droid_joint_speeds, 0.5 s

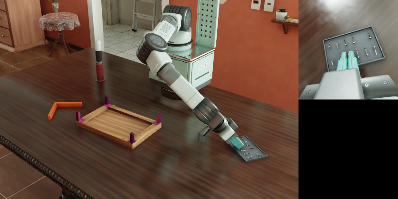R joints -16 93 60 75 -35 45 -85, 257 477 21, -54 39 -75, 59 81 0, 7. Camera 1365 983 815, -67 -58 -46, -65 76 0

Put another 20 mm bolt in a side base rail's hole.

[0.00, -0.04, 0.00, 0.03, 0.01, 0.01, 0.03, 0.96]
